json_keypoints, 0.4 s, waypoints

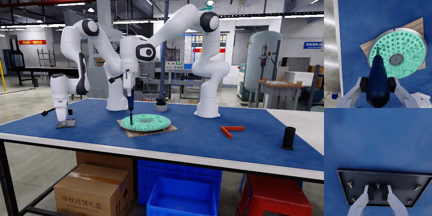R 503 -485 15, 0 0 -100, -80 -60 0, 13. L 499 -53 216, 0 0 -100, -97 -25 0, 36. Camera 1406 326 380, -95 -21 -24, -22 97 1
{"right": {"points": [503.5, -485.2, 135.4, 516.6, -475.0, 15.4, 490.0, -495.0, 15.4]}, "left": {"points": [498.5, -53.6, 335.6, 472.0, -60.3, 215.5, 526.1, -46.4, 215.7]}}

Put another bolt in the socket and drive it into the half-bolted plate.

{"right": {"points": [503.4, -485.1, 135.3, 511.2, -478.8, 15.3, 495.0, -491.0, 15.3]}, "left": {"points": [498.4, -53.7, 333.3, 476.5, -59.1, 213.2, 521.7, -47.5, 213.5]}}
